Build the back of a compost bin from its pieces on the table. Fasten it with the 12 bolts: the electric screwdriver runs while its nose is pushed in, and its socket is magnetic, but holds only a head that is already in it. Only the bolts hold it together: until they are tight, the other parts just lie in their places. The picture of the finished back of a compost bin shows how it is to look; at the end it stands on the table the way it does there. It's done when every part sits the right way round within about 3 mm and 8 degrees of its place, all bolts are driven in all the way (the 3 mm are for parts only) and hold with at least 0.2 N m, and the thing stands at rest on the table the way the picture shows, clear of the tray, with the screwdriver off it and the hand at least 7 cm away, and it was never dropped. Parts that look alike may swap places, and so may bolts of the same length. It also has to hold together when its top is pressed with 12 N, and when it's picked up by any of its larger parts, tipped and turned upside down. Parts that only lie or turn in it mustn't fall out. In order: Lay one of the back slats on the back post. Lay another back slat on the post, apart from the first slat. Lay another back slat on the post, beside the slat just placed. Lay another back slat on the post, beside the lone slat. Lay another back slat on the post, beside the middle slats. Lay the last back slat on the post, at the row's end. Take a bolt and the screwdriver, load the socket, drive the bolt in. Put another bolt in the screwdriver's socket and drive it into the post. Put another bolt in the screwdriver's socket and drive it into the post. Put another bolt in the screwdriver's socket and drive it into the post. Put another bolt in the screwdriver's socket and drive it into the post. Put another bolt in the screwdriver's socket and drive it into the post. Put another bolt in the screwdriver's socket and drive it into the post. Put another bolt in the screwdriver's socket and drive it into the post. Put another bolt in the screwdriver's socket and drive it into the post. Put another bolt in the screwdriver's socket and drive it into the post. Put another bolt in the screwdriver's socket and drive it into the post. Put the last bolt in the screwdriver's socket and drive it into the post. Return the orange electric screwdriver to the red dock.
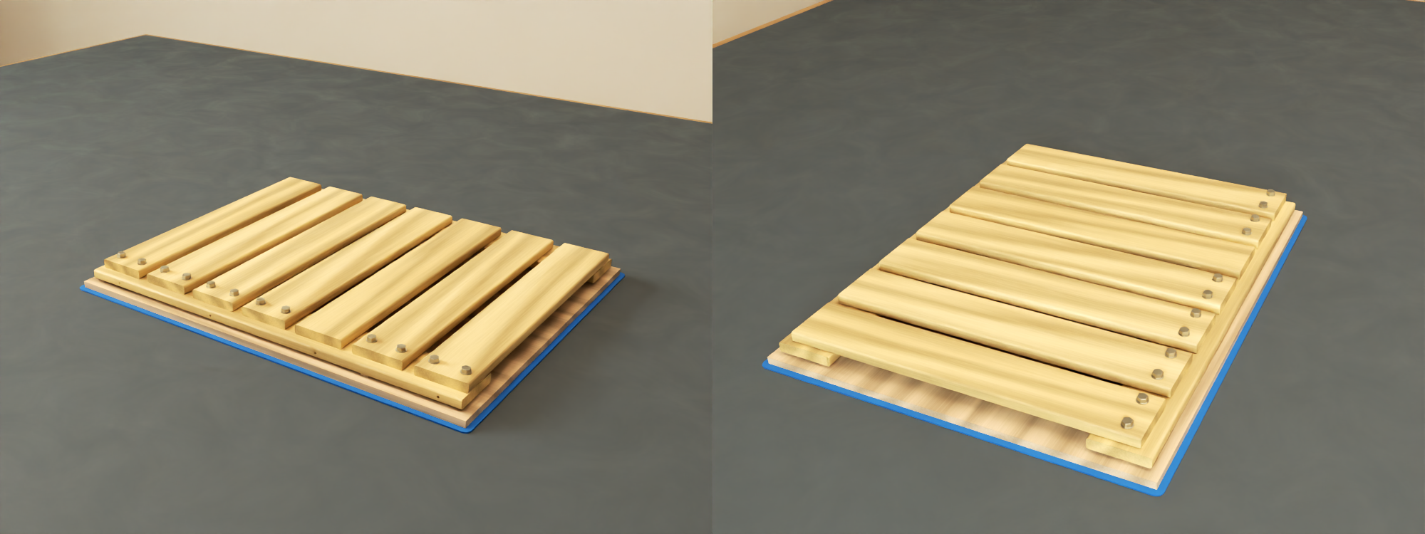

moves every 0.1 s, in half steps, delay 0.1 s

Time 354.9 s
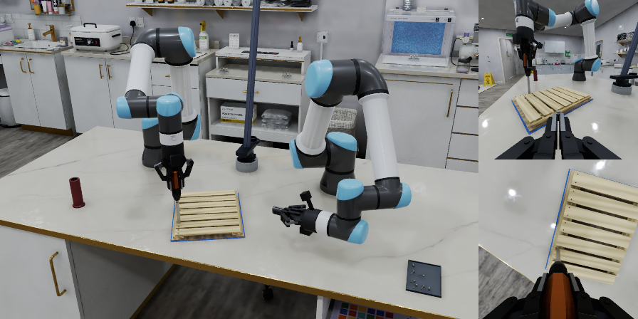C524 R446686604501600498594500533030 L532704592417506556556500583003

R500512500
hold
hold
hold
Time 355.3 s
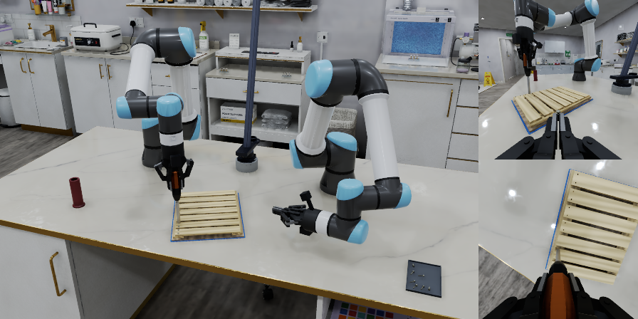C524 R446686604501600498595500532030 L532704592417506556556500583003

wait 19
R498508501
R498500501
R500488500
R506476499
R521462497
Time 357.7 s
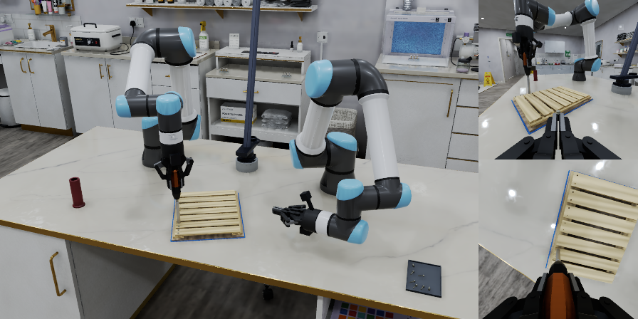C524 R447683604501600498595499532030 L532704592417506556556500583003

R541456496
R565460494
R584464490
R592468488
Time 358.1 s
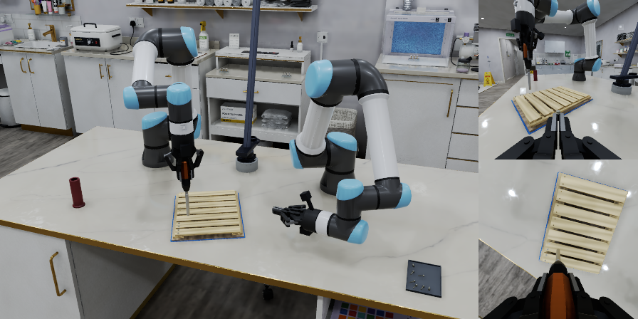C524 R460674602501600498595500532030 L532704592417506556556500583003

R597468485
R595470486
R597468485
R593466487
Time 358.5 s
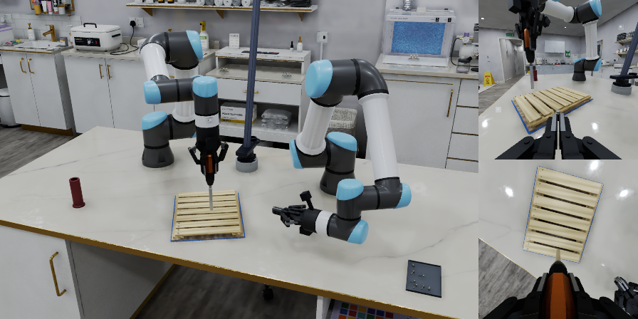C524 R481668599501600498595500532030 L532704592417506556556500583003

R599466489
R600468490
R599470489
R595470486
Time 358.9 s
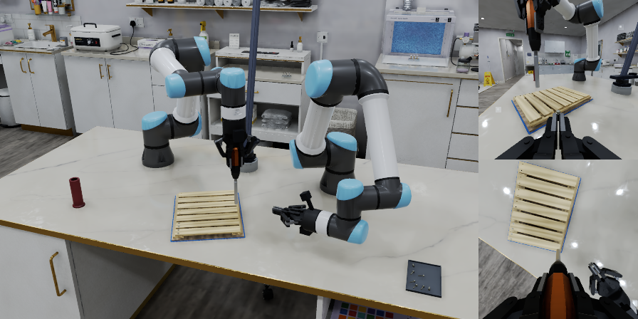C524 R503660597501600498595500532030 L532704592417506556556500583003

R592474485
R589480487
R583488488
R566500491
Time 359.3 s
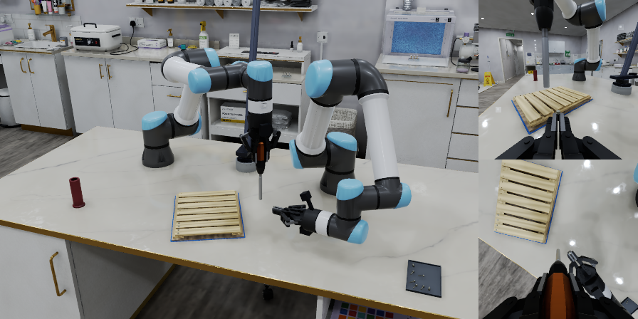C524 R523656594501600498595500532030 L532704592417506556556500583003

R546508493
R525510495
R511506496
R503502498
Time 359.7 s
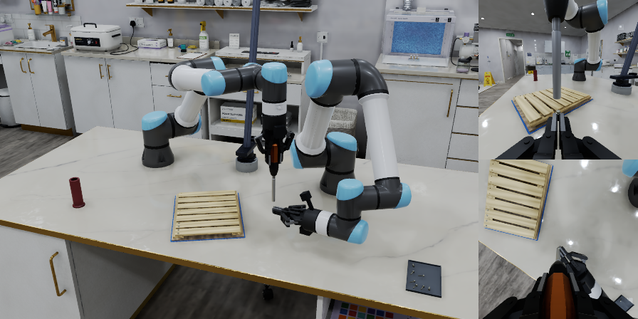C524 R529658593501600498595500532030 L532704592417506556556500583003

hold
R500498500
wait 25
R500500500
R499504503
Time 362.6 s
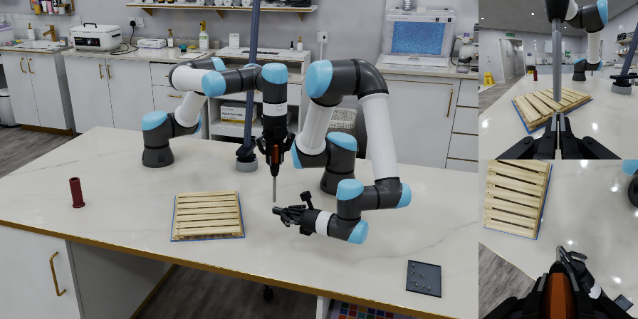C524 R530658593501600498595499532030 L532704592417506556556500583003

R499510503
R499514503
R499516503
R500512500 L500498500
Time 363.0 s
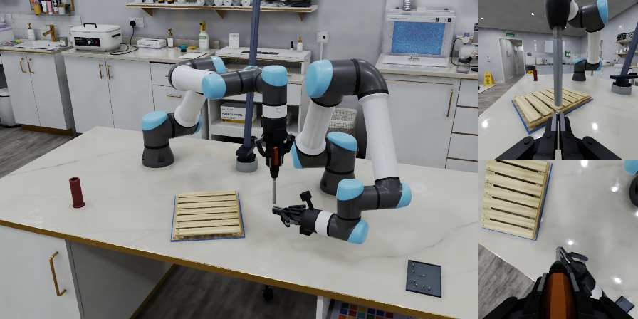C524 R529661594501600498595499532030 L532704592417506556556500583003

R500512500
R500512500
R500512500
R500514500
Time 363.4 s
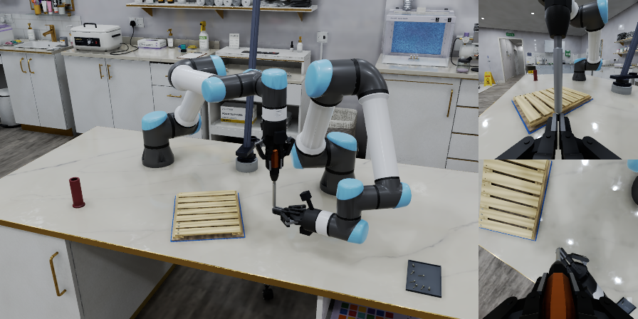C524 R529663594501600498595499532030 L532704592417506556556500583003

R500512500
hold
hold
R501502502
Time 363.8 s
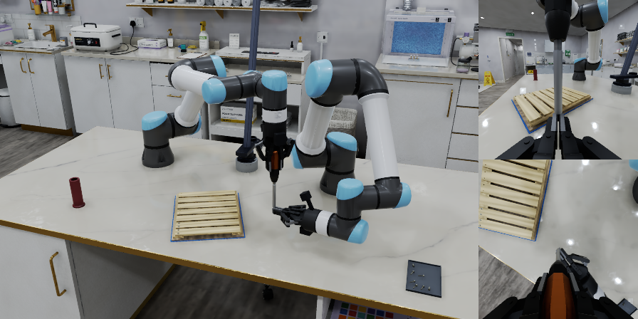C524 R529664594501600498595499532030 L532704592417506556556500583003

R500500500
R500498500
hold
hold
